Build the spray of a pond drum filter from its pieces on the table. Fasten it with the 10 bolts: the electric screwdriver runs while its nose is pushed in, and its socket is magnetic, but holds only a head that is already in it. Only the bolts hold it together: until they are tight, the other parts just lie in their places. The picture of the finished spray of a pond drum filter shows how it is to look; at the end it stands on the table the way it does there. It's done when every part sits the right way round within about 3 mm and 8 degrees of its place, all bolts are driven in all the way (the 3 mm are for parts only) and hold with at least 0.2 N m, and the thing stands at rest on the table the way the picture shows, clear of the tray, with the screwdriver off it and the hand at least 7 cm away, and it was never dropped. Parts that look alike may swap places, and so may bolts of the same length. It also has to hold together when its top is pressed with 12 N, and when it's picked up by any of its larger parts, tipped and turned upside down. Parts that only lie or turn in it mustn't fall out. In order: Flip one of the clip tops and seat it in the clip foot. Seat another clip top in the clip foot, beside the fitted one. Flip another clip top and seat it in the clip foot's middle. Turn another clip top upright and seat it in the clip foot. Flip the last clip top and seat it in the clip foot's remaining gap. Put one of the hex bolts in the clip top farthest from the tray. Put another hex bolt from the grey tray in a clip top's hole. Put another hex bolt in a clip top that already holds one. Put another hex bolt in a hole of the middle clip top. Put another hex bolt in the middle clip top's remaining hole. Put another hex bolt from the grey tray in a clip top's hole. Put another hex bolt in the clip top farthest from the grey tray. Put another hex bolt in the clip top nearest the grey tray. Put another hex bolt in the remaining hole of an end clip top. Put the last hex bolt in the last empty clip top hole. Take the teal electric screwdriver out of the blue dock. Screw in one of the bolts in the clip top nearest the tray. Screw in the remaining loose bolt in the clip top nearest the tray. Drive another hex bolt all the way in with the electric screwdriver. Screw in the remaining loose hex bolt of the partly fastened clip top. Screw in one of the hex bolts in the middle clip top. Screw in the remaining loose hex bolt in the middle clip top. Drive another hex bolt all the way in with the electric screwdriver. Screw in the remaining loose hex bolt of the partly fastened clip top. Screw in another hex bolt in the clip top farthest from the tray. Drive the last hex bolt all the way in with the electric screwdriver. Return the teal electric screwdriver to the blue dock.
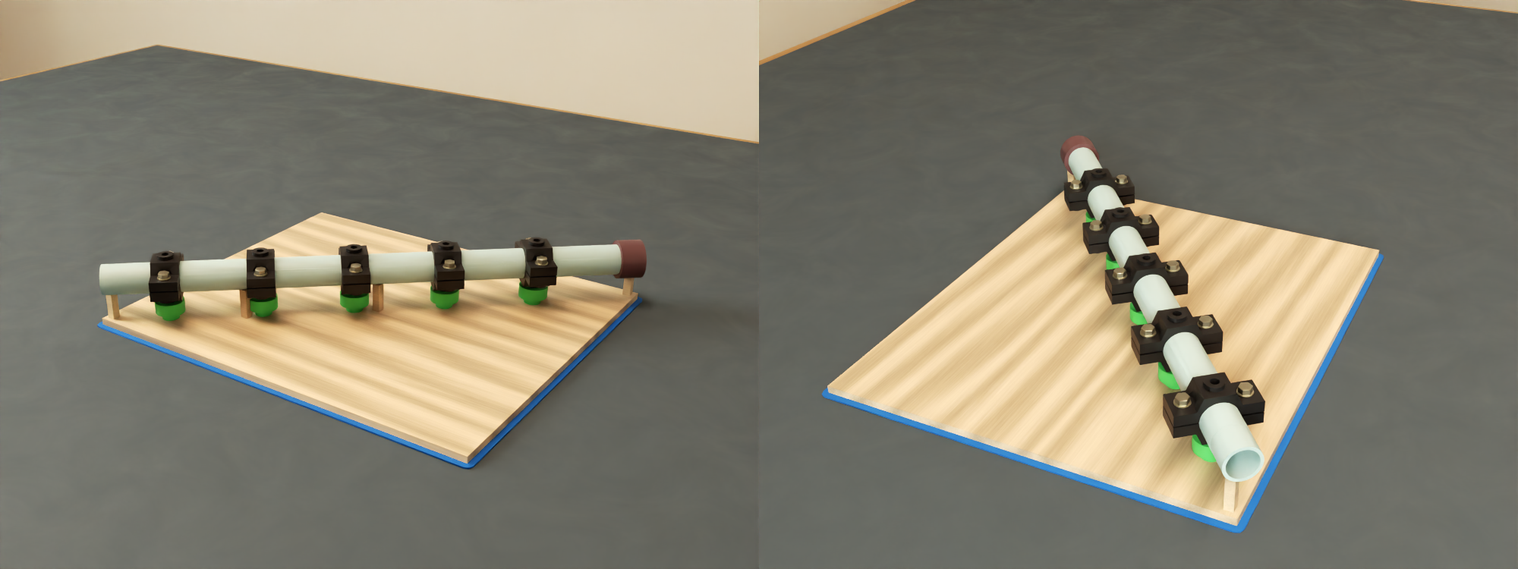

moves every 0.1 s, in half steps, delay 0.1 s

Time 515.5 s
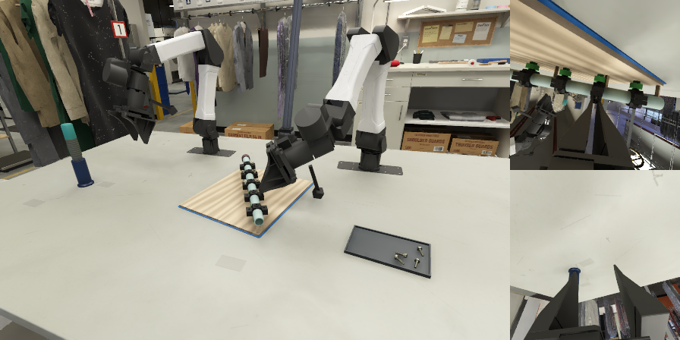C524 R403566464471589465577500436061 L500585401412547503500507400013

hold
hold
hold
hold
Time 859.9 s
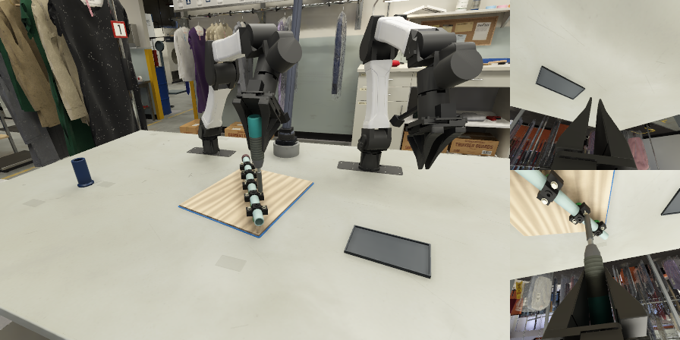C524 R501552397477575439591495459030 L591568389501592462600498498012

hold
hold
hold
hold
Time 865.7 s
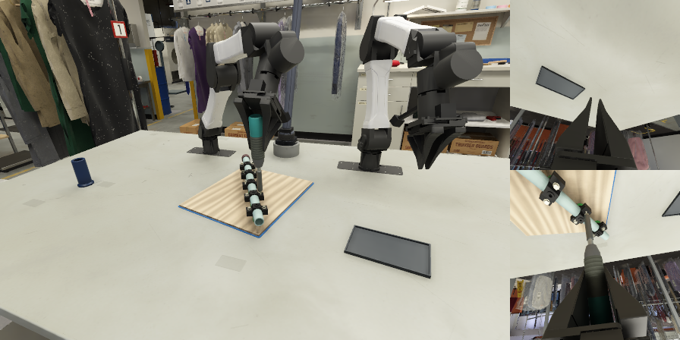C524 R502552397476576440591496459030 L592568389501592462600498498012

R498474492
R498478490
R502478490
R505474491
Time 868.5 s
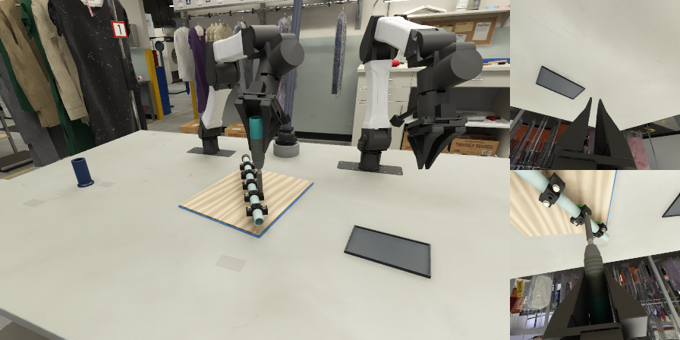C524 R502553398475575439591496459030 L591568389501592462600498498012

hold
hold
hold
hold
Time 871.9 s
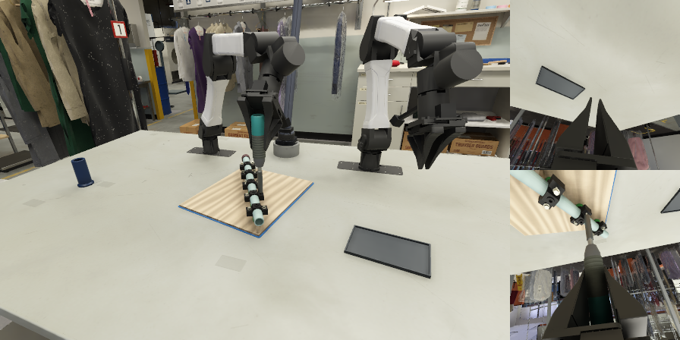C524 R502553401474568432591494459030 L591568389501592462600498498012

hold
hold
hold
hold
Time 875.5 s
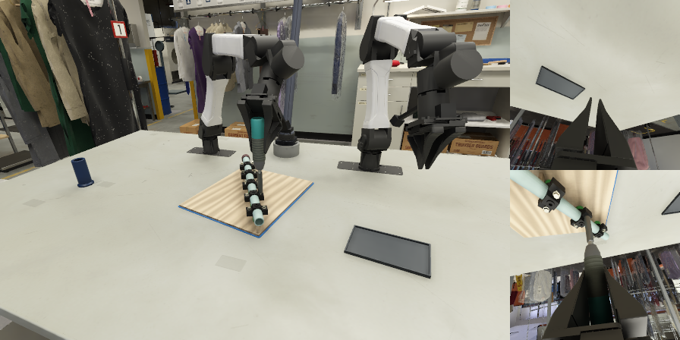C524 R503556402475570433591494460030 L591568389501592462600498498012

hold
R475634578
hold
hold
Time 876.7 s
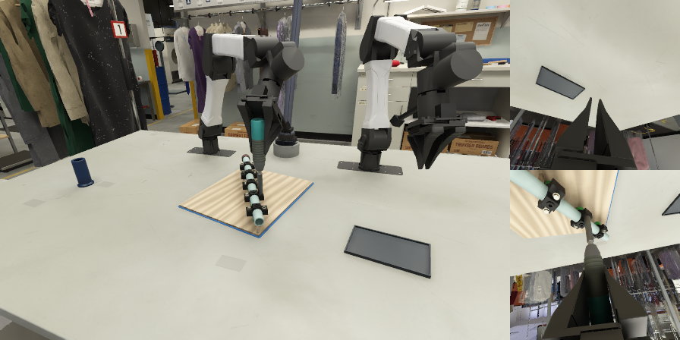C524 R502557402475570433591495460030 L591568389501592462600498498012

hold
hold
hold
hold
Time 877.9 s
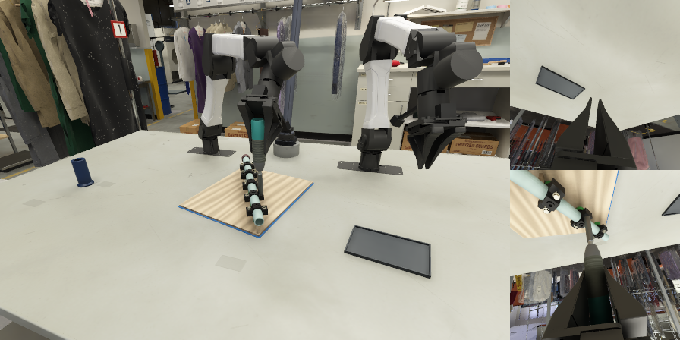C524 R502556401475569433591494460030 L591568389501592462600498498012

R491536519517498508500
R492512506508502503500
R496488497498502501500
R500470491492502497500
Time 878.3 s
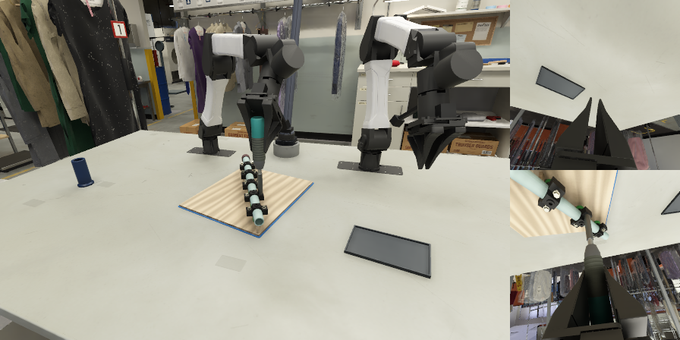C524 R502555401474569432591494459030 L591568389501592462600498498012

R499448483485504496500
R502436481482504495500
R498434481484504494500
R497450488490502498500
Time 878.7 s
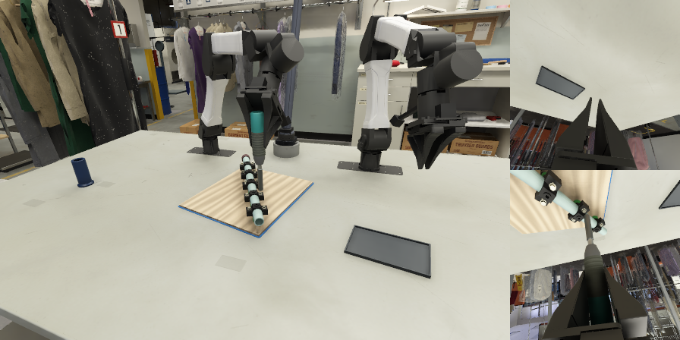C524 R502550400474567430591491459030 L591568389501592462600498498012

R501466497496502500500
R497474495496502500500
hold
hold
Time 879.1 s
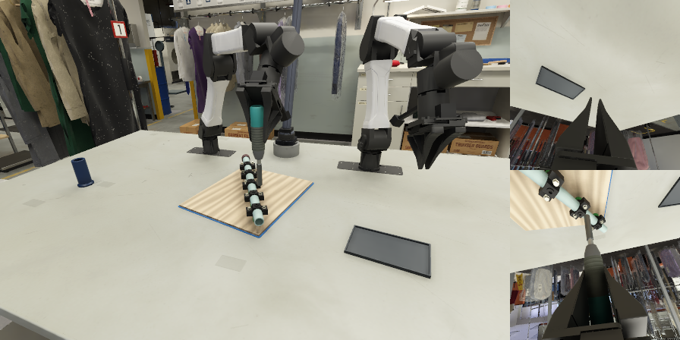C524 R502548401474568432591494459030 L591568389501592462600498498012

R502474490
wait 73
R495474498491504500500
R490474511492504502500
R479476525494508507500
R469474537496510511500
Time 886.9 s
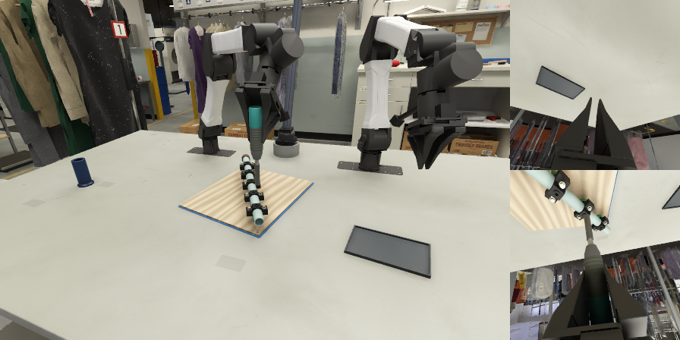C524 R501549403472569433591496458030 L592568389501592462600498498012

R467472538496510511500
R470472534493508510500
R481474525492506506500
R488480517491504504500
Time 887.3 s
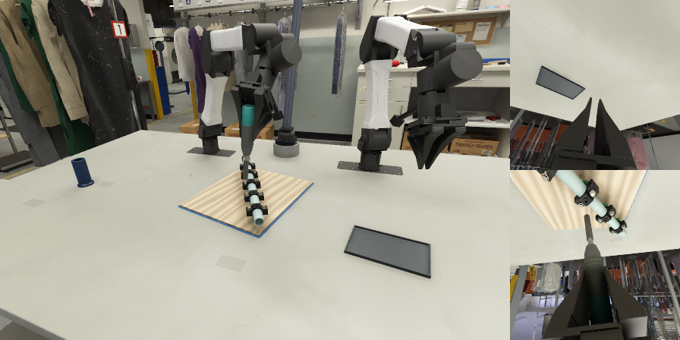C524 R495550411463569438588506454030 L591568389501592462600498498012

R498482505490504502500
R504484498
R504482494
R501482493
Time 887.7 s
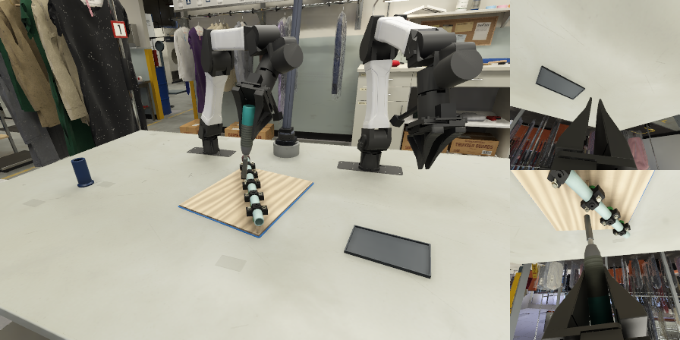C524 R496551414461568438588507453030 L591568389501592462600498498012

hold
R499480494491502500500
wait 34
R499482494
R499484494
R499486494
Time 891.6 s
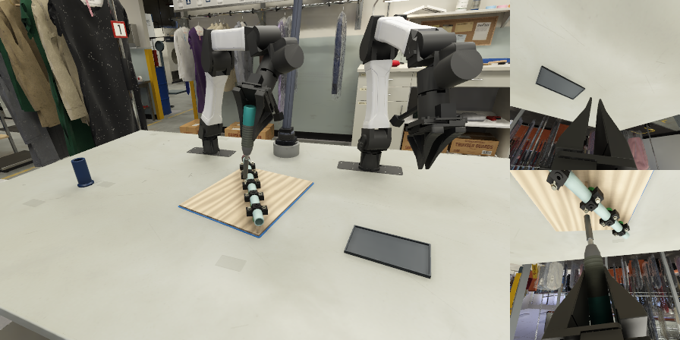C524 R496551414461568438588507453030 L591568389501592462600498498012

R499486494
R497484493
R492484493
R494484492
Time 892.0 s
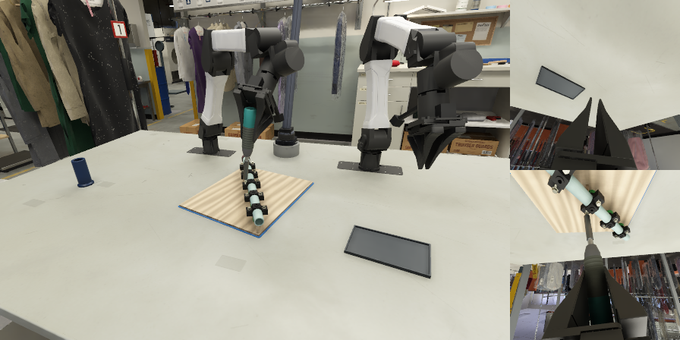C524 R496552414461569439588508453030 L591568389501592462600498498012

R497480493
R497482493
hold
hold
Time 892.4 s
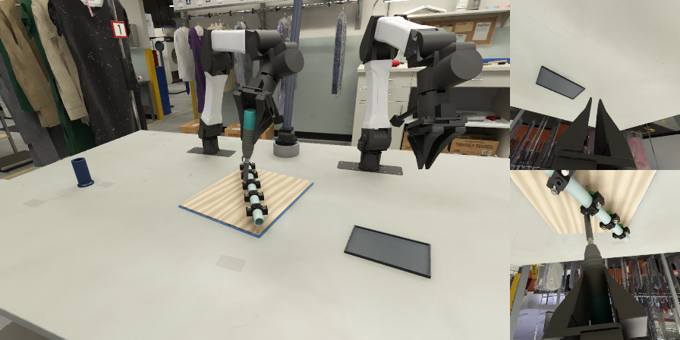C524 R496553414461568438588507453030 L591568389501592462600498498012

hold
R495482494
hold
hold
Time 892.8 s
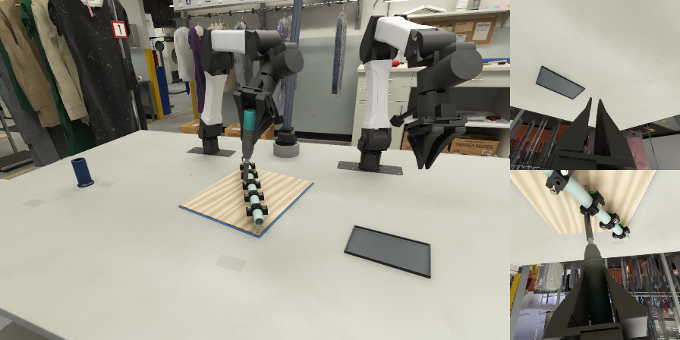C524 R496553414461568438588507453030 L591568389501592462600498498012

hold
hold
hold
hold
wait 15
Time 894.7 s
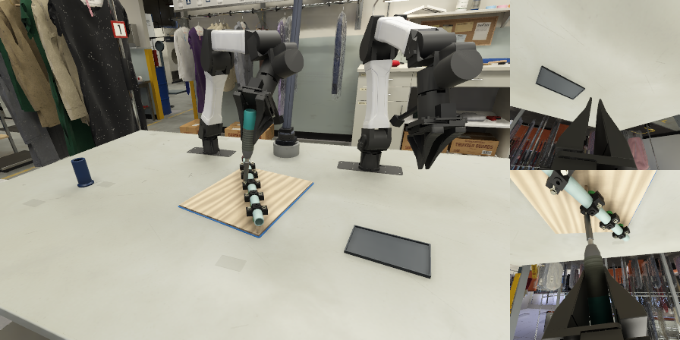C524 R496553414461568438588507453030 L591568389501592462600498498012

hold
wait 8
R497478493
R501470493
R495466485495502498500
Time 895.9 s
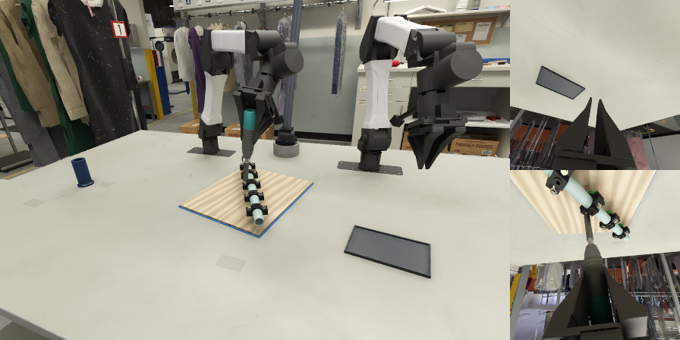C524 R496553414461568438588507453030 L591568389501592462600498498012

R490468474501502497500
R487472468506500495500
R482474466509502496500
R480478472509502496500
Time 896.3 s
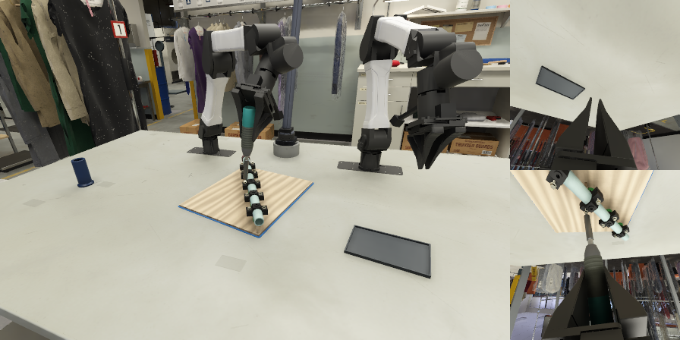C524 R495551412463572442588508453030 L592568389501592462600498498012

R483482477507502497500
R494488487
R506488493497500499500
R505486496
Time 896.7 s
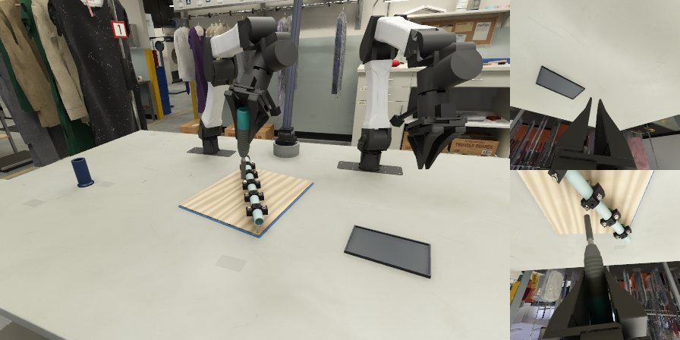C524 R493551408464578448588510454030 L592568389501592462600498498012

R500482496493502499500
R500480496491502500500
hold
hold
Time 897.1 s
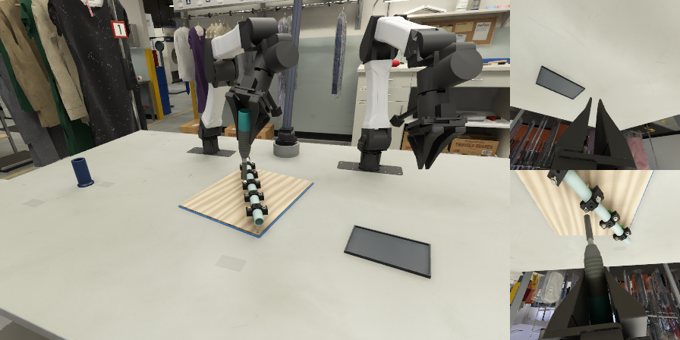C524 R494551408465578449588510454030 L592568389501592462600498498012

hold
hold
R497482495
hold
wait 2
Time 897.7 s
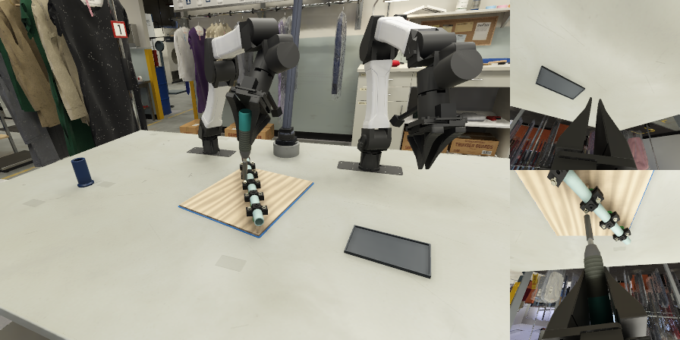C524 R494552408464578449588510454030 L591568389501592462600498498012

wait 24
R499480494
R500482496
R500482496
R500484496
R497484495
hold
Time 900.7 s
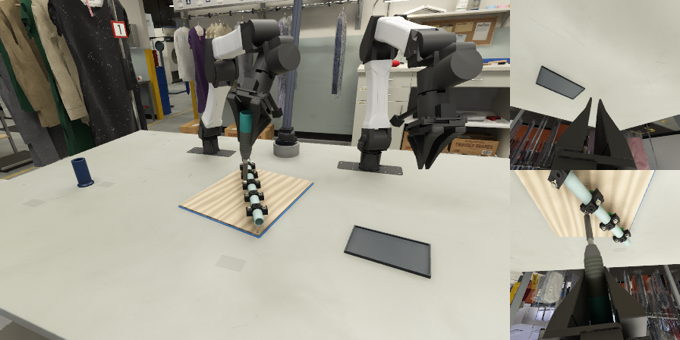C524 R495553409464579449588510454030 L592568389501592462600498498012

R497482495
hold
R497480495
R496480495
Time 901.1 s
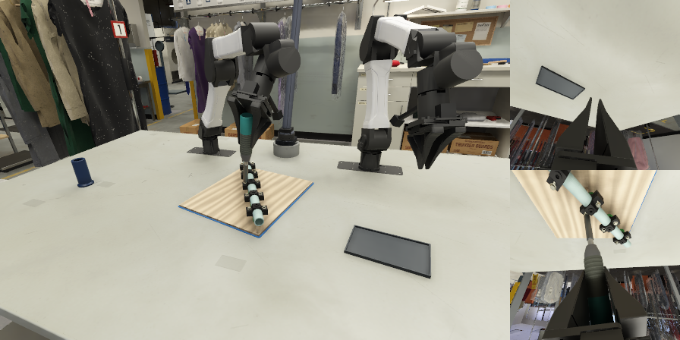C524 R495554409464579450588510454030 L592568389501592462600498498012

hold
hold
hold
hold
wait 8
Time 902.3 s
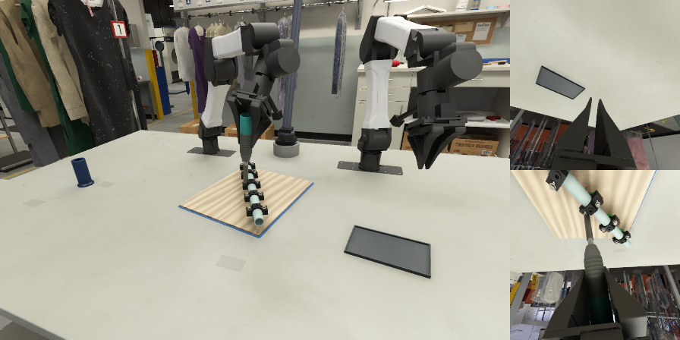C524 R495554409465579449588510454030 L591568389501592462600498498012

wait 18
R497476493
R494472492
R497466495489500501500
R498462496483500501500
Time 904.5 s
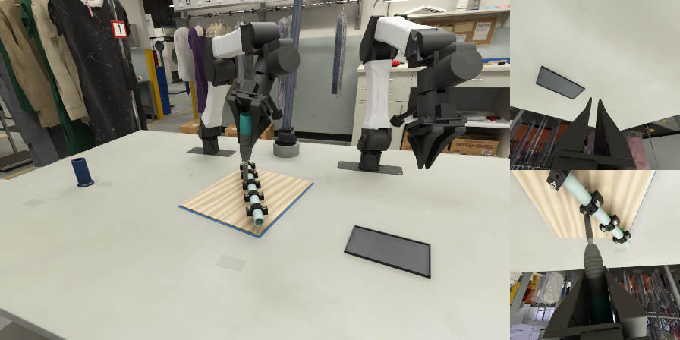C524 R494554409464579449588510454030 L591568389501592462600498498012

R493464499479502503500
R493464503479502503500
R497468504482502500500
hold
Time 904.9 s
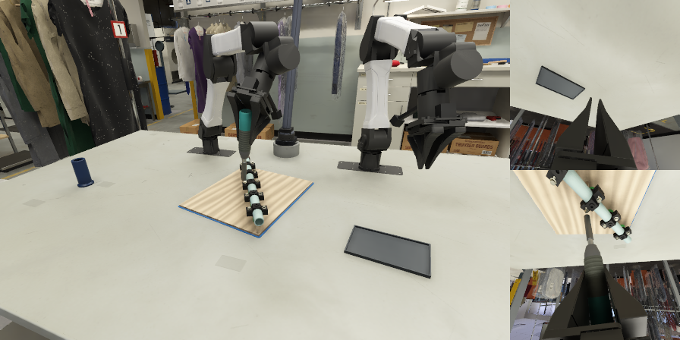C524 R494552410463575445588509453030 L592568389501592462600498498012

R501476497
R502478495
R500478496489500501500
hold
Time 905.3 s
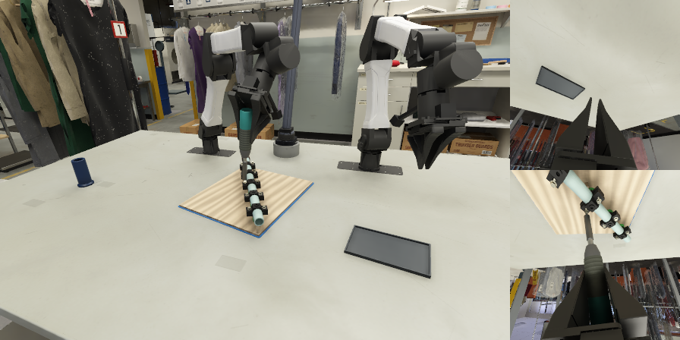C524 R495552411463574444588508453030 L591568389501592462600498498012

R497474493
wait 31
R499476494
R500480496
R498480496
